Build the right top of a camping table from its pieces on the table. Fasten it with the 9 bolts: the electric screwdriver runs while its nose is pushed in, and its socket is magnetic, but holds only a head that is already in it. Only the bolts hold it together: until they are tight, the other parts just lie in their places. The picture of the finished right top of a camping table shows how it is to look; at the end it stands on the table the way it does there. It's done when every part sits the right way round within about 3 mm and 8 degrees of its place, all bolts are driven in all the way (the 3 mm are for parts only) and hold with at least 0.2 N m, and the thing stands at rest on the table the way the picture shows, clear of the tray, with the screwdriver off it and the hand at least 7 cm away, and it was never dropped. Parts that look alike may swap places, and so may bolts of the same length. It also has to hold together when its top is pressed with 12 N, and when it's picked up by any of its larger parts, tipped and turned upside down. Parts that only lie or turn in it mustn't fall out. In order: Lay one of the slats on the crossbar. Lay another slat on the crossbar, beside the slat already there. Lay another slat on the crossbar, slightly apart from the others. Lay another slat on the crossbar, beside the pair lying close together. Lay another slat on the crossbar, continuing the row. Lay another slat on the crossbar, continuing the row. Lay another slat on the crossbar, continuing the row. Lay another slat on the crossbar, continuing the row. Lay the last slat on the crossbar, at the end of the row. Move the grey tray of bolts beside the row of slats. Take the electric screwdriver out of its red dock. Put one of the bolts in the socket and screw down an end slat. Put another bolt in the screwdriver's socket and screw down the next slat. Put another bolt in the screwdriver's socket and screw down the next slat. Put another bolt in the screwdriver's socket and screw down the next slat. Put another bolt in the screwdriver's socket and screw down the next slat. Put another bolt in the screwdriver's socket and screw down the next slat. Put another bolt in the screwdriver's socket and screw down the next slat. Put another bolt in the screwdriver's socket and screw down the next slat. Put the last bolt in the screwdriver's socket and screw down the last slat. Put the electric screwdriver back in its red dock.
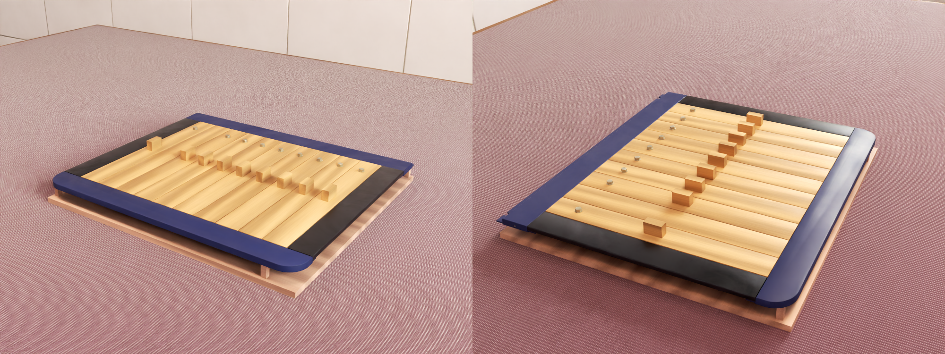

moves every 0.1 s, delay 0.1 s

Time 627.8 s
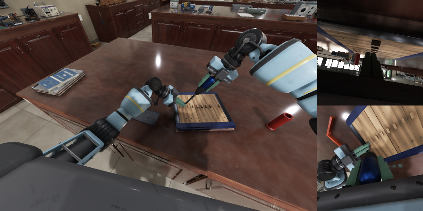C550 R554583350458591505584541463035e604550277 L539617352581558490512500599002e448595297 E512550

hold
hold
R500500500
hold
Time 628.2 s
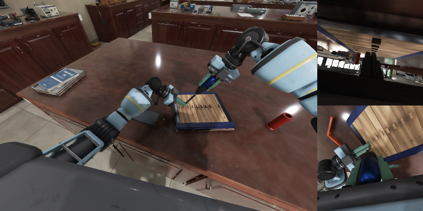C550 R555583350458591506584541463035e605550276 L540616352581558490512500599002e448595297 E512550

hold
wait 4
L500500500500500500514
L500500500500500500513
hold
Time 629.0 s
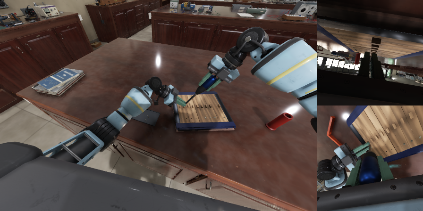C550 R555583350458591505584541463035e605550277 L540616352581558490512500599013e448595297 E512550

hold
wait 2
L499500500
R501496500 L495499500
R503494498500499499500 L491497500501501500500
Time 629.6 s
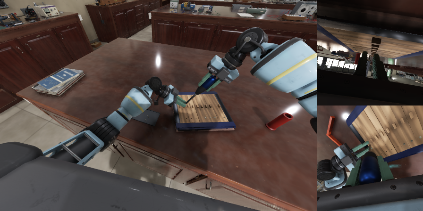C550 R555583350458591505584541463035e604550277 L540616352581557490512500599015e448595297 E512550

R506492492499499494500 L486497500507505501500
R509493484498500488500 L482497499514510502500e483498504
R511496476498500480500 L481499497522517504500
R510501472497500476500 L481500496529524505496
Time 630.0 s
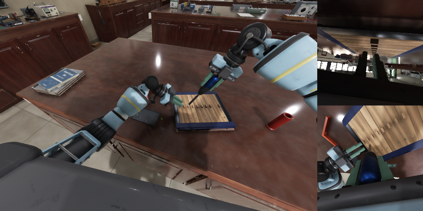C550 R557581346467594504587532463035e606547276 L534615352580560490520490597015e443595298 E512550

R508506475497500479500 L482502494534530506500
R507510481497500485500 L481503494536534507496
R504510490498500492500 L481503494536536508500
R501507496499500497500 L481503494535537508500
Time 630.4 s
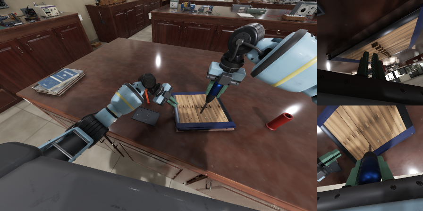C550 R561583336497600500593503463035e607543275 L526615350570571490558451565009e436593300 E512550

R500504499 L480503494533539508500
L480502494531541508500
R500499500 L480502494528542508500
L480502493526543508500e486485508
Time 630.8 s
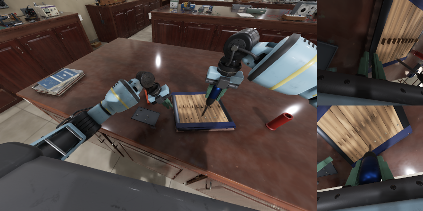C550 R561585335500600499593500463035e607544275 L517616348556583493582444493009e429589303 E512550

L480501494525544509500
L480502494523545509500
L481502494521545509500
L481501494519545509500
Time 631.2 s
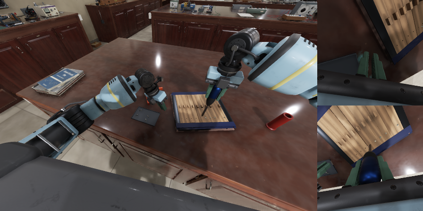C550 R561585335499600499593500463035e607544275 L509617345540591494560469426009e424583306 E512550

L481500494516546509500
L481501494514545509500
L482501494512544508500
L482502495510543509500
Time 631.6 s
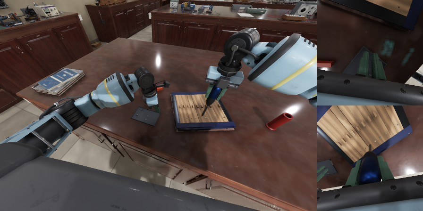C550 R561585335499600499593500463035e607544275 L500618342525597497500497400009e420578307 E512550

L483501495508542509500e494486505
Re501496500 L483502495506540509500
L484502495505538508500
L486504495504535507500
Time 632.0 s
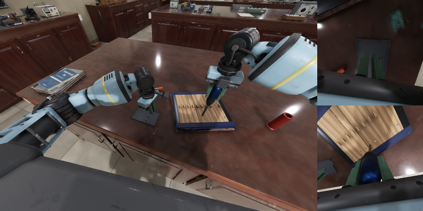C550 R561585335499600499593500463035e607543275 L492618340510600499441505420009e417572309 E512550

L489509497502527506500
L493514498501518505500
L497514499500508502500
L499510500500502500500
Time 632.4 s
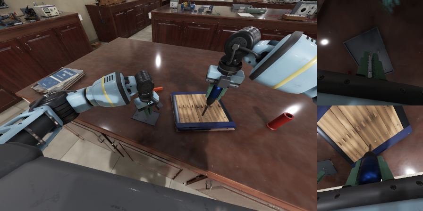C550 R561584335499600499593500463035e607542275 L488622339501600500413501451009e416571309 E512550

L500505500
hold
hold
L500500500
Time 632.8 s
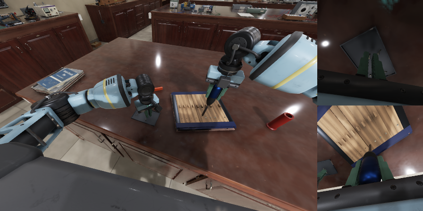C550 R561585335499600499593500463035e607542275 L488624339500600500412501453009e416572309 E512550

hold
hold
hold
hold
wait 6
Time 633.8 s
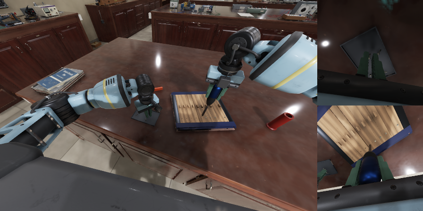C550 R561585335499600499593500463035e607542275 L488624339500600500412501452009e416572309 E512550

hold
hold
hold
hold
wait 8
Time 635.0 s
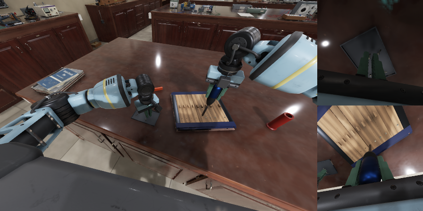C550 R561585335499600499593500463035e607542275 L488624339500600500412501452009e416572309 E512550

hold
hold
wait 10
L500502500
R500500499 L499505500
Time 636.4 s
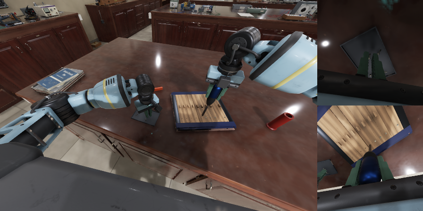C550 R561585335499600499593500463035e607542275 L488624339501600500412501452009e416572309 E512550

R500502499 L499509500500501501500
R500503499 L498511501
R500502499 L499510501
R500501499 L499507501
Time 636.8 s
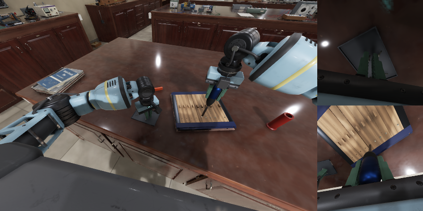C550 R561586334499600499593500463035e608543275 L487628339500600500412500453009e416573308 E512550

R500501499 L500504500
R500502499
hold
R500501500 L500501499500500500497
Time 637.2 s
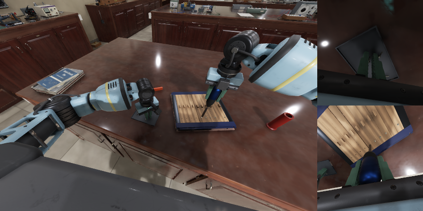C550 R561587334499600499593500463035e608543275 L487630339500600501412500453009e416574308 E512550

R500501500
R500501500
R499501500 L500501500500500500497
hold
